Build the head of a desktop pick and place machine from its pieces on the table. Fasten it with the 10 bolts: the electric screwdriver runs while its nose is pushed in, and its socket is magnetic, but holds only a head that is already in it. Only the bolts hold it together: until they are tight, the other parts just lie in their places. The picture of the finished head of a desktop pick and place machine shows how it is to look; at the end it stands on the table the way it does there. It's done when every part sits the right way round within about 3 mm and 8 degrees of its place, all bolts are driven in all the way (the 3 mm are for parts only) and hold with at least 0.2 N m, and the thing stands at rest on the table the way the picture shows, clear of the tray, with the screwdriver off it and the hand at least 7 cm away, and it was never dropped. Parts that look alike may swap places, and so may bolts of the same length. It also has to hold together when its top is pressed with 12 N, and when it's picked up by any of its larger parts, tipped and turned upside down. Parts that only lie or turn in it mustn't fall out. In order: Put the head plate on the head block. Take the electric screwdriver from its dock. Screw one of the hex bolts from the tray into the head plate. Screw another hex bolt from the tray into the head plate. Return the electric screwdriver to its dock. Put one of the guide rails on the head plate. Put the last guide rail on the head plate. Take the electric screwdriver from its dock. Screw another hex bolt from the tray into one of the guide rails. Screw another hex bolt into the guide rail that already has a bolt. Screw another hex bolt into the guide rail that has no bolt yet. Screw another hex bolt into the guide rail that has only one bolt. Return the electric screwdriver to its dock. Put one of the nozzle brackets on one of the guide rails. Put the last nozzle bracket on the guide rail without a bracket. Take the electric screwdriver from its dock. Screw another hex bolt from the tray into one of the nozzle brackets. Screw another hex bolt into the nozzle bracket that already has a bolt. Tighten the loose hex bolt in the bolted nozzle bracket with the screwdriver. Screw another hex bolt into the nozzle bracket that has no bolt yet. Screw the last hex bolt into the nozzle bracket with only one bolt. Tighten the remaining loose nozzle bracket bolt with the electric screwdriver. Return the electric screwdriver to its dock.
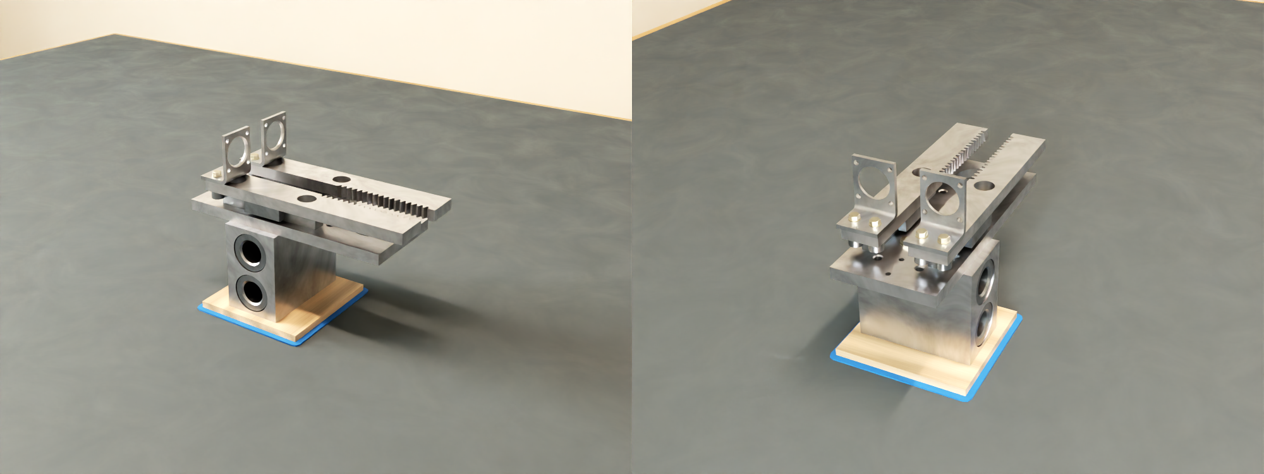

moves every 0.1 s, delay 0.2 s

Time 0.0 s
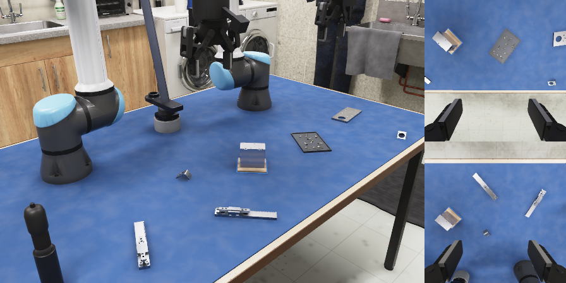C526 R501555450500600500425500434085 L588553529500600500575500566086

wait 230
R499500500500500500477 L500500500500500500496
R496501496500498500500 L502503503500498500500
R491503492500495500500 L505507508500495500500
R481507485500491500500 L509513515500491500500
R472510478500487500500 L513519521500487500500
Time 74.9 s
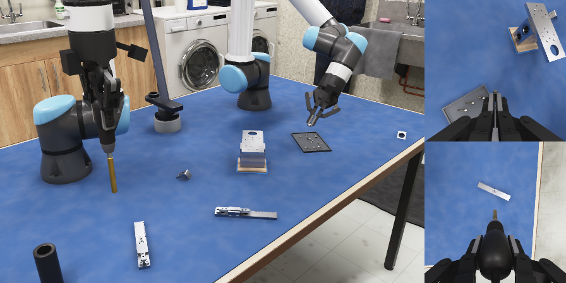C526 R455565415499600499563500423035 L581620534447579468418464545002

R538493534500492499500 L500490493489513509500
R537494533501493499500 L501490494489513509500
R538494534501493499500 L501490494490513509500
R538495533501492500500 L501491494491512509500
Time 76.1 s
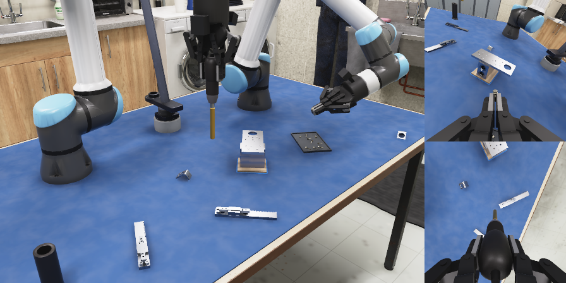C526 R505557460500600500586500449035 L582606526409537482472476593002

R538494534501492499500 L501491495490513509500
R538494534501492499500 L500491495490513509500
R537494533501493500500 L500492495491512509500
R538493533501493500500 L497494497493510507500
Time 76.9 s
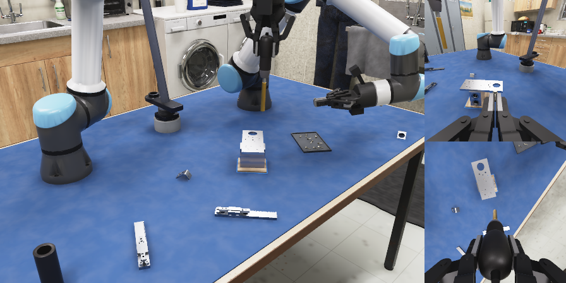C526 R539552490500600500595500469035 L581599522401515506506500600002

R538494534501493499500 L495501500
R538494534500492499500
R538494534500492500500
R537494533501493500500
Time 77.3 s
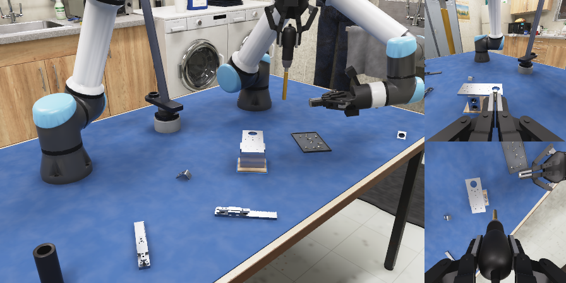C526 R555549505500600500598500480035 L578600522401514507507500600002

R535495531501494500500
R527499525501495500500
R519503517501496500500
R511505508
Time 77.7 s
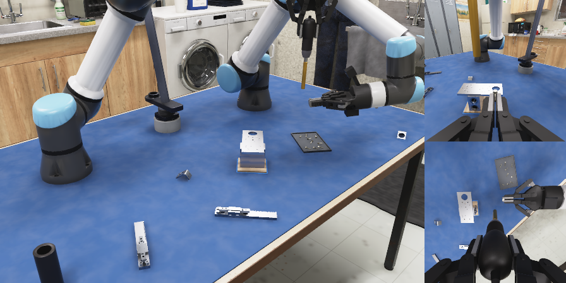C526 R571547519500600500600500491035 L578600522401515507507500600002

R505507503500499500500
R501505500
R500502500
hold
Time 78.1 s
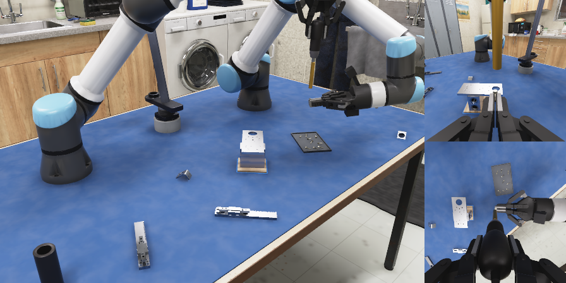C526 R575549523500600500600500494035 L578600522401515507507500600002

hold
hold
hold
hold
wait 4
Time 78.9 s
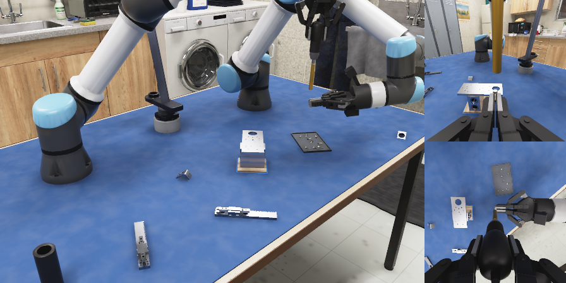C526 R575550523500600500600500494035 L578600522401515507507500600002

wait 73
R500500499
R500500498
R500500498
R500503499
R500506500
R500509500
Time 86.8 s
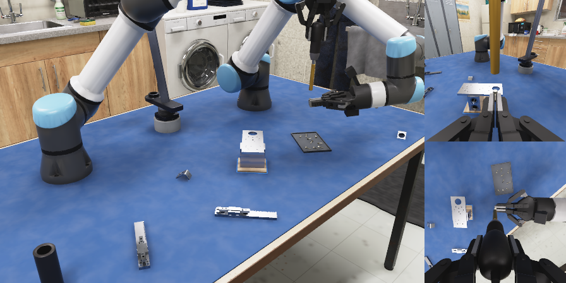C526 R575551522500600500600500494035 L578600522401515507507500600002

R500510500
R501510500
R500508500
R500505500 L500499500
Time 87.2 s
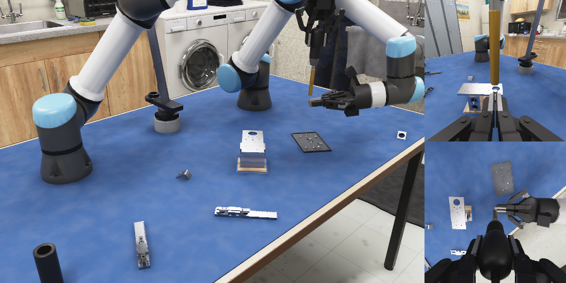C526 R575555522500600500600500494035 L578600522401514507507500600002

R500504500
R500504500
R500506500
R500507500
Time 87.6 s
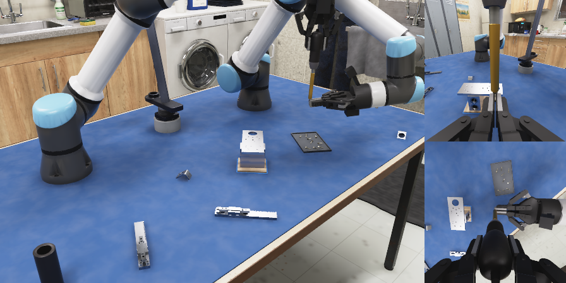C526 R575557522500600500600500494035 L578600522401515507507500600002

R500506500
hold
hold
R500502500
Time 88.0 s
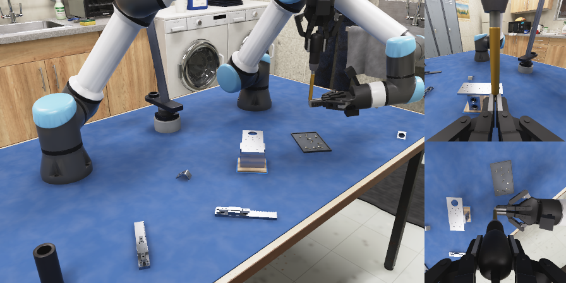C526 R575558522501600500600499494035 L578600522401515507507500600002

R500501500
hold
hold
hold
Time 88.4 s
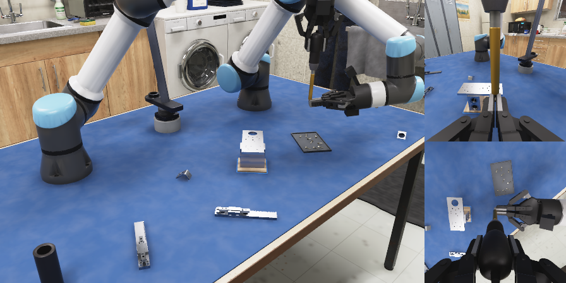C526 R575558522501600500600499494035 L578600522401515507507500600002

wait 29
L500499500500500500514
L500500500500500500506
L500499500500500501500
L500500500
hold
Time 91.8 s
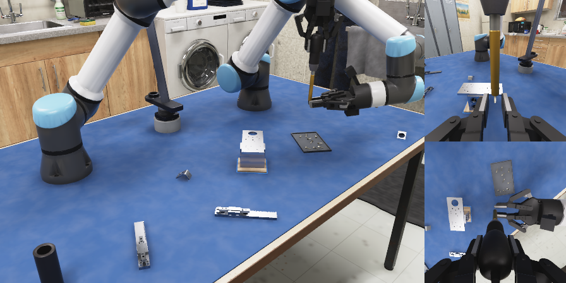C526 R575558522500600500600500494035 L578599522401515507507500600013

R499498500
R498498500
R495497500 L501500500
R491497499 L503500500
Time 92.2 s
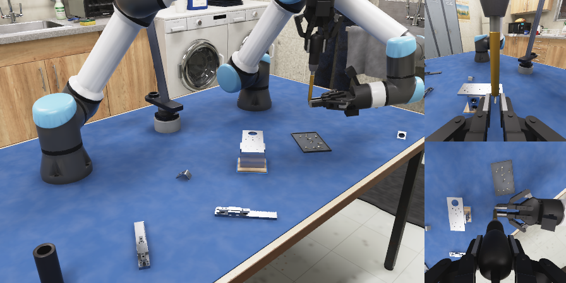C526 R575558522500600500600500494035 L578600522401514507507500600012

R485499496 L507499500
R478503492 L513498499500500500497
R470509489 L516498500499501499500
R465513485 L516500501497504498500
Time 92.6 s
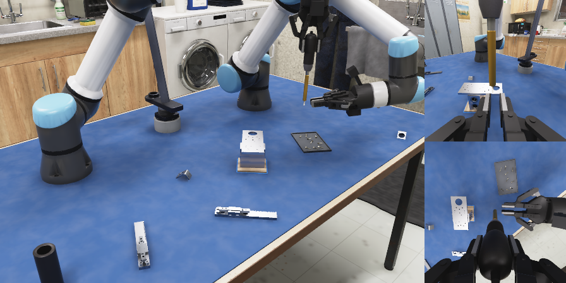C526 R568559520500600500600500494035 L581599522401515507507500600007

R463515484 L511503503494507497500
R462515483 L505506505491510496500
R461515483 L501507506489512495500
R461516483 L500508506489513494500
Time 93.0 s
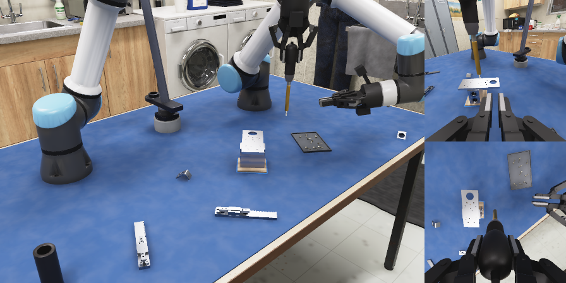C526 R552566513500600500600500494035 L586600524403520514516508598008

R463516484 L499509507489513494500
R464515484 L499509507488513494500
R471515487 L499508507488513494500
R479514491 L500508507488513493500
